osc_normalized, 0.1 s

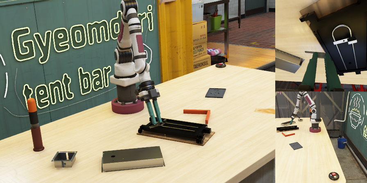R 368 -148 74, 45 -13 -89, 21 98 -4, 17. Camera 1545 -1274 748, -72 63 -31, 67 74 -7

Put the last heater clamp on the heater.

[0.094, 0.118, 0.009, 0.011, -0.098, 0.149, 1.00]
